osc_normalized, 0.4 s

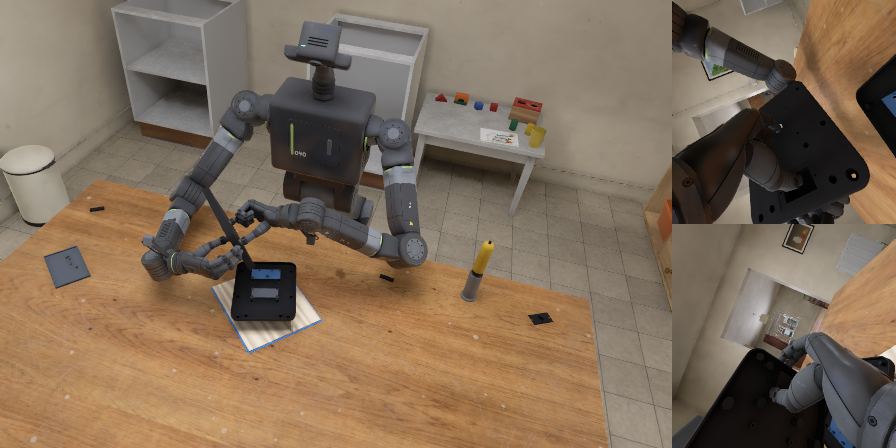R 458 -94 228, -66 65 36, 71 70 4, 37, tips 15 20 124, 23 72 125, 5 72 125, -10 43 56, -22 42 51. L 401 -118 215, 63 -68 -37, 74 67 2, 46, tips 15 -5 125, 15 -88 125, 7 -45 63, -10 -42 56, -22 -41 51. Base. Camera 1322 364 1126, -75 -17 -65, -28 96 7

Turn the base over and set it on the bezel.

[0.000, 0.000, 0.000, 0.000, 0.000, 0.000, 0.16, -0.028, -0.229, 0.072, 0.011, 0.125, 0.031, 0.003, 0.122, 0.039, 0.000, 0.000, 0.000, 0.000, 0.000, 0.000, 0.000, 0.000, 0.000, 0.000, 0.000, 0.000, 0.36, 0.000, 0.000, 0.000, 0.000, 0.000, 0.000, 0.000, 0.000, 0.000, -0.001, -0.009, -0.002, 0.000, 0.000, 0.000, 0.000, 0.000, 0.000]
